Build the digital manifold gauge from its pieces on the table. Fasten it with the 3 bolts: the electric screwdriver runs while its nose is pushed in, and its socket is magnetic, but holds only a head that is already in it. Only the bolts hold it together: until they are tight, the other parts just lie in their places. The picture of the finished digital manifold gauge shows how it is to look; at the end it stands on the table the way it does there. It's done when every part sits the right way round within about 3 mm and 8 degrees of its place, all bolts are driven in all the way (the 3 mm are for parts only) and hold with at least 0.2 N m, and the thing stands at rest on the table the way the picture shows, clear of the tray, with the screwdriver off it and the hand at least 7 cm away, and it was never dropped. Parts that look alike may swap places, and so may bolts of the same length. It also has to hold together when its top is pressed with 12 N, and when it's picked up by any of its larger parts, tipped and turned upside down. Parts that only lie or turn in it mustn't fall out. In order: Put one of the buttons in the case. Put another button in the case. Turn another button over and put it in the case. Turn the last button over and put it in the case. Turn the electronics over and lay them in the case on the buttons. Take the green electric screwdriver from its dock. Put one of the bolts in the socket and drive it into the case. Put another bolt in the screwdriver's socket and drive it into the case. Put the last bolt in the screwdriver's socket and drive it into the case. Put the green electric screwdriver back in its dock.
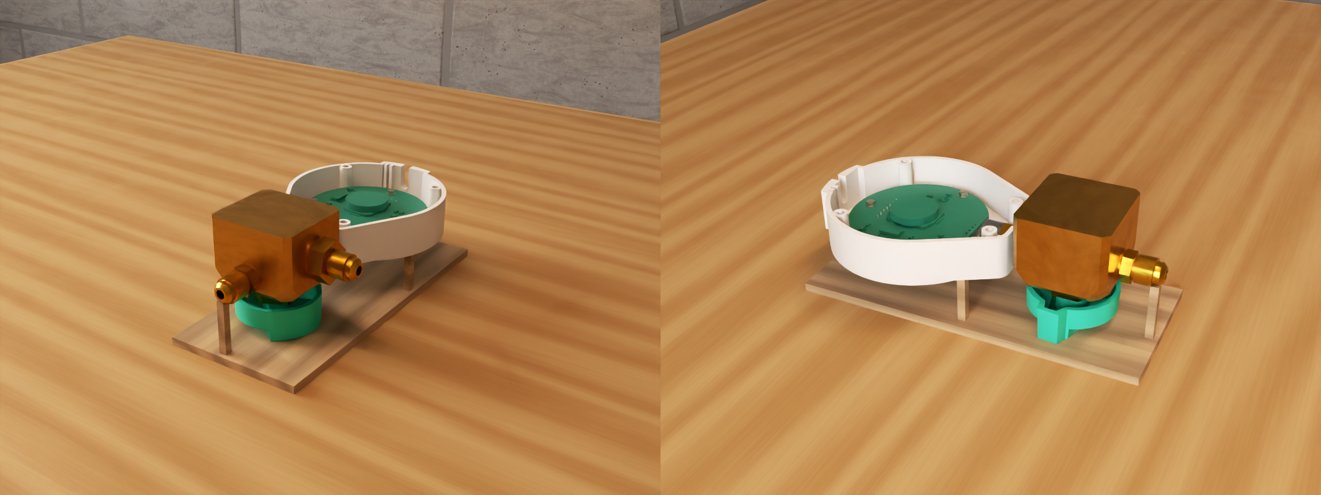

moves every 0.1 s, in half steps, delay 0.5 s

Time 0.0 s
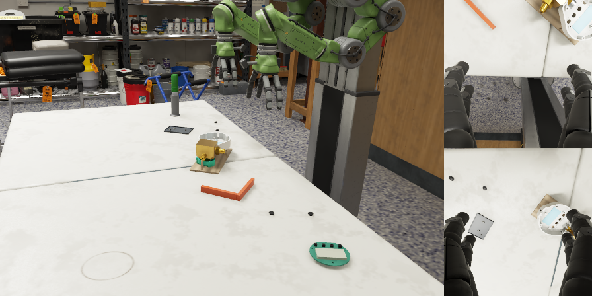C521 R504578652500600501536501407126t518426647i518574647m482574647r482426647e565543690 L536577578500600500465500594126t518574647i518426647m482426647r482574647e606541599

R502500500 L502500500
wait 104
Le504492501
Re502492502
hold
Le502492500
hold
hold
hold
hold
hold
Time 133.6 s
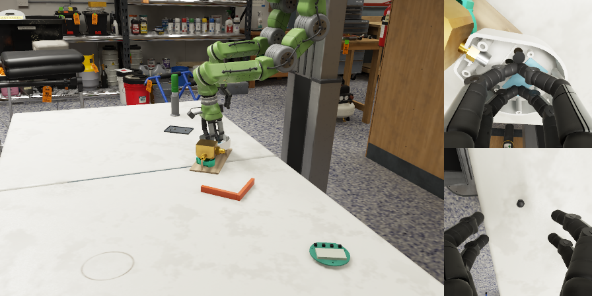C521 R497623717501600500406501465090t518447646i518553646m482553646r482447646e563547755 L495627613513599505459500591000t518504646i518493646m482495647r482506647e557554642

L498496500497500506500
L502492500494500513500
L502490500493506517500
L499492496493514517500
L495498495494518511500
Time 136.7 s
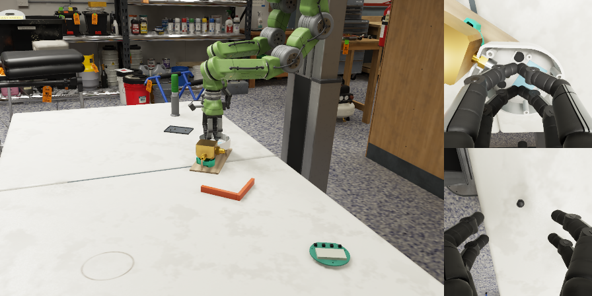C521 R497623717501600500406501465090t518447646i518553646m482553646r482447646e563547755 L494622611500600500472500596000t518504646i518493646m482495647r482506647e564554645

hold
hold
hold
hold
hold
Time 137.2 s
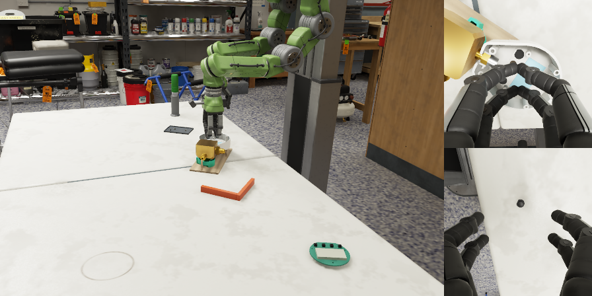C521 R497623717501600500406501465090t518447646i518553646m482553646r482447646e563547755 L494620611500600500472500596000t518504646i518493646m482495647r482506647e564554645

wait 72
Ri500501500m500501500r500499500
Rt500495501i500505501m500505501r500495501
Rt500491502i500512501m500513501r500487501
Rt500483500i500517500m500517500r500483500
Rt500484499i500515499m500515499r500485499
Rt500488498m500509499r500491499
Ri500504500
Rt500499500
hold
hold
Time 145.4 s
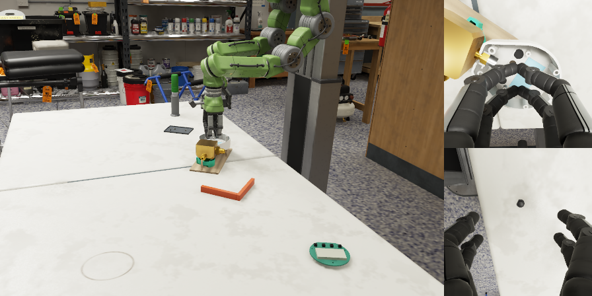C521 R497623717501600500406501465112t518437648i518565647m482565647r482435647e563547755 L494620612500600500472500596000t518504646i518493646m482495647r482506647e564554645

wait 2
R502502500t500505500i500495500m500495500r500505500 L502492498
R500506500t500506500m500494500r500506500 L501474496500498500500
R500510500t500509500i500492500m500491500r500509500 L498454489500490500500
R500512502t500511500i500489500m500490500r500510500 L494436477500478500500
R500514502t500510500i500489500m500488500r500512500 L491426462500468500500
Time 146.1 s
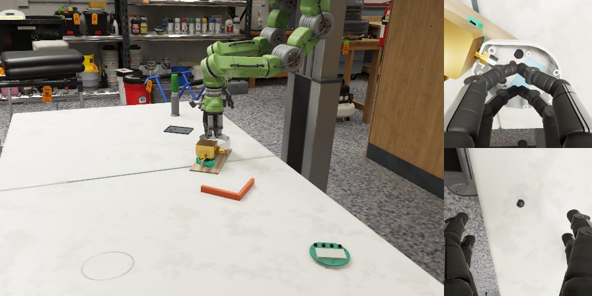C521 R497623717501600500406501465126t518426646i518574647m482574646r482426646e563547755 L494620612500600500472500596000t518504646i518493646m482495647r482506647e564554645

R500516500500498500500t500507500i500490499m500488500r500512500 L489422451500462500500
R500516498t500505500i500490499m500488500r500512500 L488422443500460498500
R500518498t500505500i500489500m500488500r500512500 L487426441500460498500
R500522500500498500500t500506500i500488498m500488496r500512496 L488430443500462500500
R500522502t500507500i500488493m500488491r500512491 L489436447500466500500
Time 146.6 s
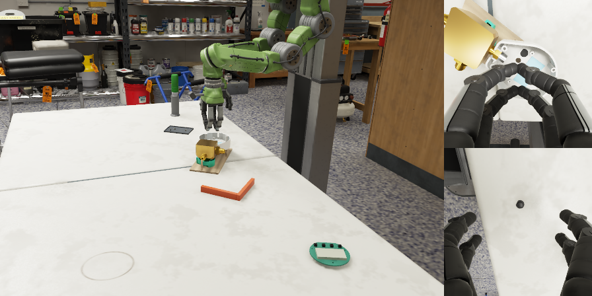C521 R497626717501600500406501465107t518438647i518562647m482562647r482438647e563548755 L493610608500600499461500592000t518504646i518493646m482495647r482506647e563551644

R500520502t500509500i500487488m500487485r500513485 L490442453500474498500
R500518500t500509497i500488486m500489488r500511488 L494452464498482500500
R500516500t500509493i500489490m500490492r500510492 L498466477498490500500
R500512502500498502500t500509490i500490496m500490498r500510498 L500482490500496500500
R500512502t500511487i500490499m500490499r500510499 L500494498
